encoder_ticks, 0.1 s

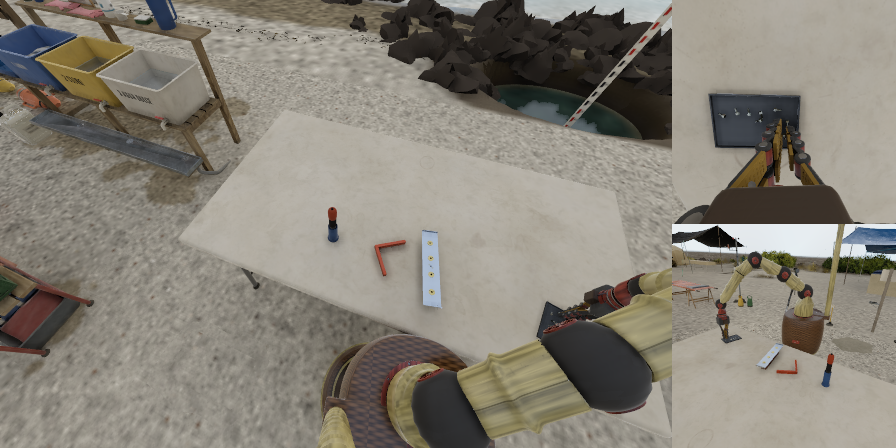R joints 59 54 2 89 0 35 -126, 371 -572 35, 0 0 -100, 92 -39 0, 6. Torso joints 239. Base. Camera 43 194 957, 52 9 -85, 16 -99 0
2721,2663,2075,3057,2044,2443,611,6,239,0,0,2048

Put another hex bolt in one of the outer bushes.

2711,2660,2078,3057,2044,2444,730,7,239,0,0,2048
